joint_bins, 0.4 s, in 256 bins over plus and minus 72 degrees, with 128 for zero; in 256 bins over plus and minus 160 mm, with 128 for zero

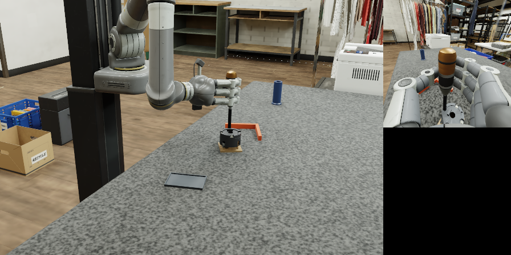R joints 41 40 -11 124 -61 -116 144, 497 -122 973, 62 78 -10, 78 -63 0, 31, tips 0 -29 175, 30 23 178, 0 24 178, -30 25 177. Torso joints 707. Base. Camera 740 -1438 1339, -26 90 -36, 96 28 0

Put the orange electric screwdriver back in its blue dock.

128 125 128 129 127 128 130 26 128 128 128 128 128 128 128 128 128 128 128 128 128 128 128 128
